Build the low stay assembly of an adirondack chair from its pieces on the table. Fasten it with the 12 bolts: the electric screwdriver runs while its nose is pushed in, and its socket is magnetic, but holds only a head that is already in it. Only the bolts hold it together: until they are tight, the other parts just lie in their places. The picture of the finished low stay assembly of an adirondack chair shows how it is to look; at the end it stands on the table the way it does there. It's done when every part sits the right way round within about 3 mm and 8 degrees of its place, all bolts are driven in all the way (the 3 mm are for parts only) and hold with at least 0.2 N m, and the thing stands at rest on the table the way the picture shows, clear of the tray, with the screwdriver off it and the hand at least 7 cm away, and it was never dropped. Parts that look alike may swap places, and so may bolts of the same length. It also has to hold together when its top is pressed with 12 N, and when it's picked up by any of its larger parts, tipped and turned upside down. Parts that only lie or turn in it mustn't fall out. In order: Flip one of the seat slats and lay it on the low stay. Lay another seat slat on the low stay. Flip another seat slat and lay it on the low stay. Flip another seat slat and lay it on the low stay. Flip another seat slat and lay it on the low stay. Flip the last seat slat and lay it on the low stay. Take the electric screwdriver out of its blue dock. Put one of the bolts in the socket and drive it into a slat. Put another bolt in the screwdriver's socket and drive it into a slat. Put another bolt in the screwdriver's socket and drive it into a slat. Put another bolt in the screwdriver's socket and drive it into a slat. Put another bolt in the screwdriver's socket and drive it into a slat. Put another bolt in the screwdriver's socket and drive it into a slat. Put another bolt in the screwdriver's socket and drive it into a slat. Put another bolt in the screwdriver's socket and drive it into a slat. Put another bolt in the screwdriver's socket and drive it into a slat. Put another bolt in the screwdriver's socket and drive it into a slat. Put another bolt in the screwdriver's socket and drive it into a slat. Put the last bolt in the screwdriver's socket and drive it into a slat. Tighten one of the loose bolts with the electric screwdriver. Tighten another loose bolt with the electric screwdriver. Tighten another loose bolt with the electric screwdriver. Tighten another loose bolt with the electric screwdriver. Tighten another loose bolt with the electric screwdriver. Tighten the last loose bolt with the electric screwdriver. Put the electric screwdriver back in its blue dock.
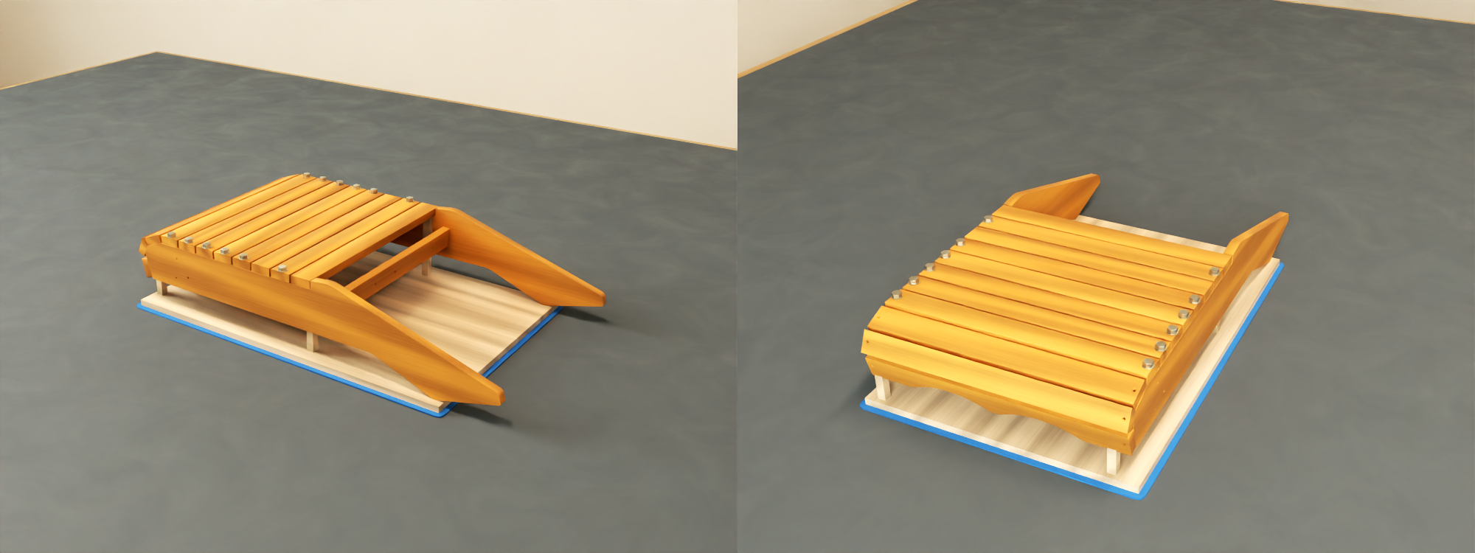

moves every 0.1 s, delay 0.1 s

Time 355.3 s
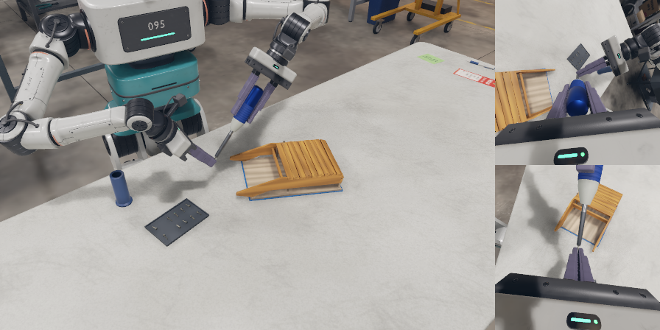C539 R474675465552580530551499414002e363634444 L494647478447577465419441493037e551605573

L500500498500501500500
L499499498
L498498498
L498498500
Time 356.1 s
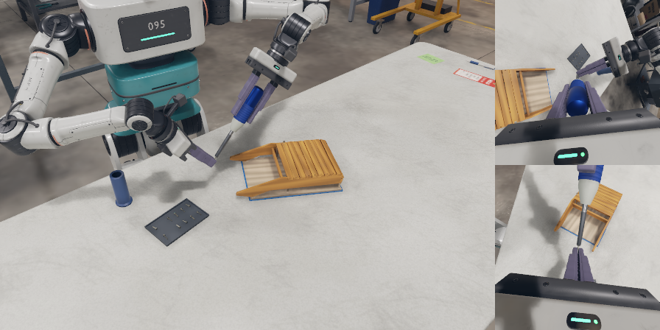C539 R474675465552580530551499414002e363634444 L494647478448578465421440485037e551605573

L499501499519473512500e500493498
L498500500523468513500
L499500500525466514500
L499500500525465515500
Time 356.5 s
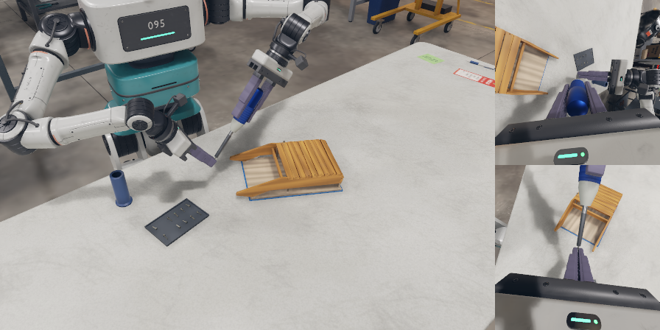C539 R474675466552580530552499414002e363634444 L493647479448579466447439441037e551603572

L499500500525465515500
L499499501523468514500
L499500500521472512500
L499500500513483508500e500494498
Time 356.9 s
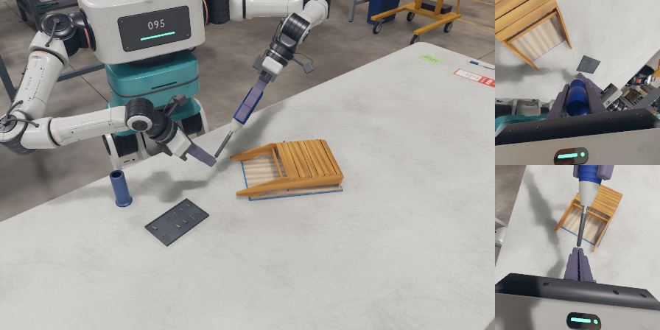C539 R474675466552580530552499414002e363634444 L493647479448579468503464407037e551601571

Re500501500 L499500501505494503500
Le500499499
Re500503500
L500499500e500497498
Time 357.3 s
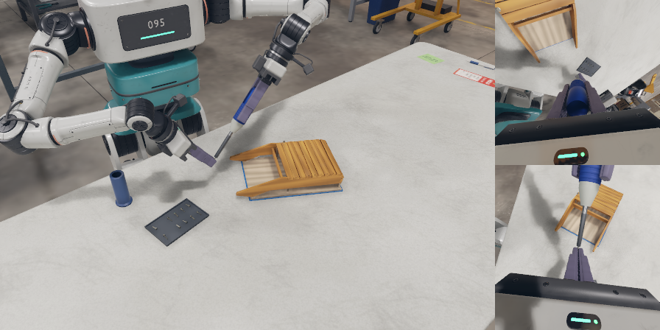C539 R475675465552580530552499414001e363634444 L493647479448579468510468406037e551600571

Re500503500
Le500498498
hold
hold
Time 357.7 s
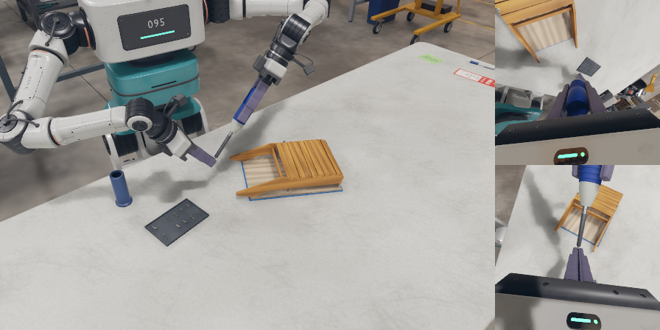C539 R475675465552580530552499414001e363634445 L493647479448579468510468406037e551601571

hold
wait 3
R500500500500500500521
L500499501
L500498502
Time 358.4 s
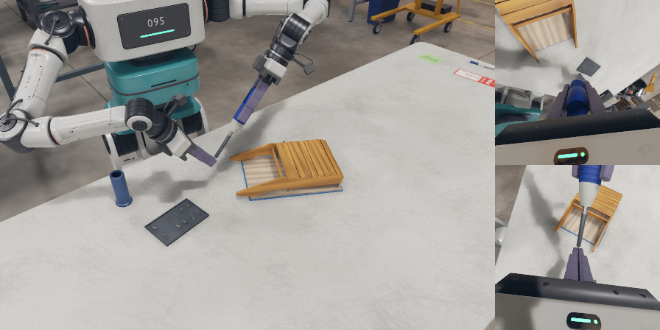C539 R475675466552580531552499414001e363634445 L492647479448579468509468406037e551600571

hold
hold
hold
hold
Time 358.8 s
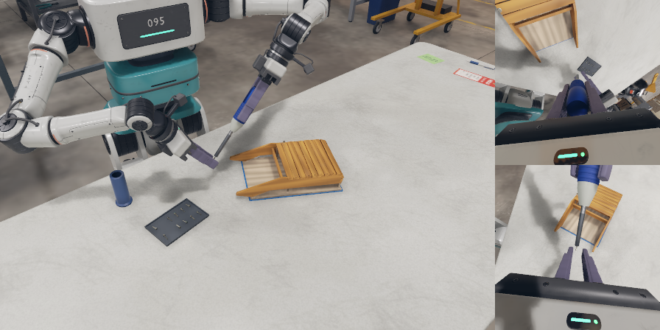C539 R475675465552580530552499414022e363634445 L492647480447579469509469405037e551600571

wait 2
R500500500
hold
L500499500
R500500500
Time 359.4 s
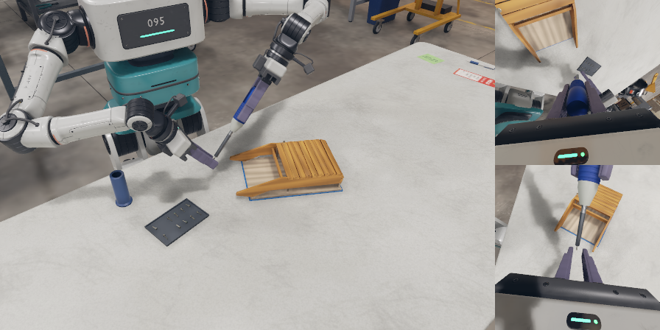C539 R475675465552580530552499414022e363634445 L492647480447579469509469406037e551600571

hold
R494498495501502501500 L505493501500501499500
R486497489501504504497 L512486503499502498500
R483503483503511510507 L520487499498507492500
R485511479506519517505 L526495493497514485500
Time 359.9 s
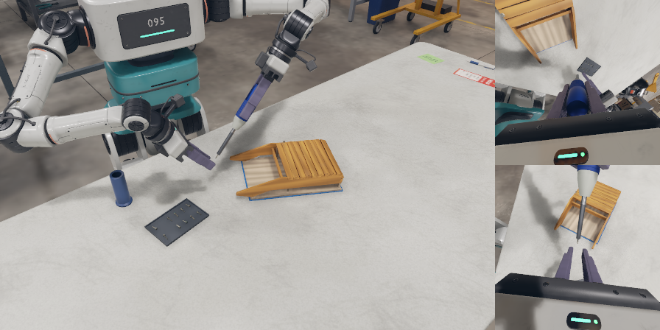C539 R472674463551581530549501413022e361632444 L495644480448580469507468406037e551599572

R487517476506524521500 L530500487498519481500
R487518476505525521506 L532503486498520480500
R486516476504526520500 L532502486498521480500
R486515477503527520500 L532501487500523480500
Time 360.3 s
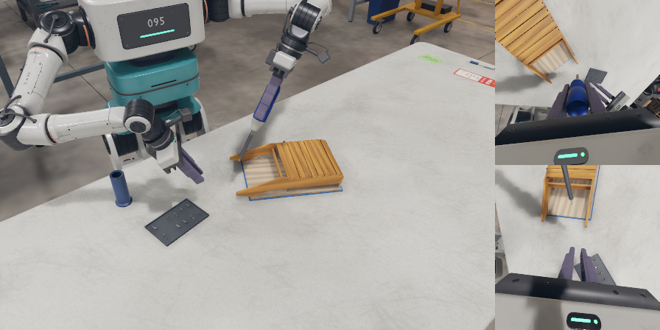C539 R464682452533592522509520402015e366628442 L510644475466592479470468410037e549594559

R487515476501527519500 L531500486501523481500
R487514475499527518496 L530499485502523482500e488486471
R485515476497528517500 L531499486503523483500
R485515477496527516500 L531500487504522485500
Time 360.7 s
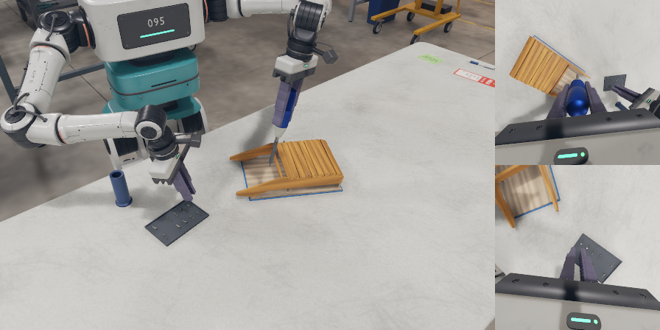C539 R458688441513598513463517409011e374626441 L525644469487599491433484427037e544589546

R487514480496524513500 L526503489505518488500
R490510483496520510500 L519504492504514490500
R492507488496514507500 L510505495502508494500
R495504492497509505503 L503507498500503498500
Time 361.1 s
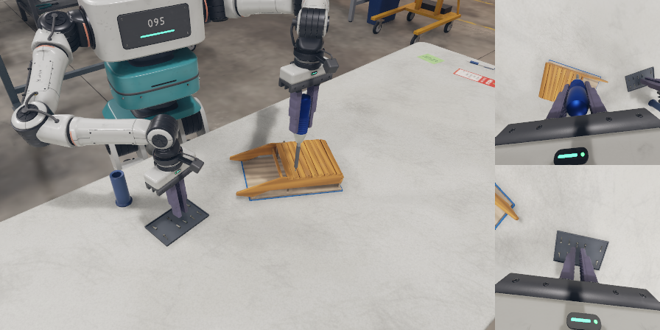C539 R452693433497600506433503426011e379626442 L535646464502600499416501446037e540588538

R498502496499505503500 L500506499
R499501498499502501500
R499500500
R499500500500500500496
